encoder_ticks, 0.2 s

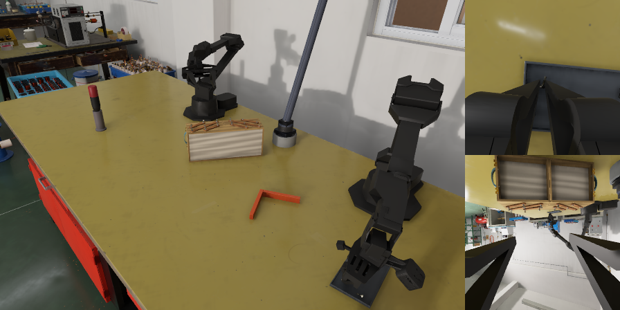R joints 12 -60 158 72 55 -88, 197 -277 222, 35 88 -32, -93 37 -2, 66. L joints -21 20 105 14 59 73, 446 573 21, 3 -20 -98, -98 -20 1, 6. Camera 1002 781 664, -58 -64 -50, -74 67 1
2185,1365,3846,2871,2678,1049,66,1811,2274,3237,2205,2717,2881,6

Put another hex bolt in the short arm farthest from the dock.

2185,1365,3846,2871,2678,1049,66,1820,2248,3239,2192,2728,2888,4
